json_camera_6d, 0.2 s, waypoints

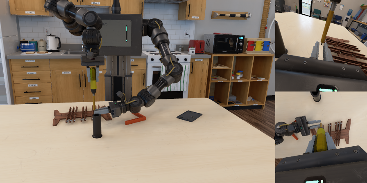R -223 -61 1161, -2 96 27, -95 7 -30, 29. L -215 107 1208, -97 17 -19, -23 -27 93, 14. Base. Camera 503, 2 -96 -27
{"right": {"position": [-0.223, -0.061, 1.161], "rotation": [0.311, 0.263, -0.913, -0.950, 0.068, -0.304], "gripper": 0.029}, "left": {"position": [-0.215, 0.107, 1.208], "rotation": [-0.104, -0.948, -0.301, -0.233, -0.271, 0.934], "gripper": 0.014}, "base": [0.000, 0.000, 0.000]}

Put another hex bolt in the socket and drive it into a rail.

{"right": {"position": [-0.223, -0.061, 1.162], "rotation": [0.307, 0.263, -0.915, -0.951, 0.067, -0.300], "gripper": 0.000}, "left": {"position": [-0.215, 0.106, 1.208], "rotation": [-0.109, -0.949, -0.297, -0.233, -0.266, 0.935], "gripper": 0.010}, "base": [0.000, 0.000, 0.000]}
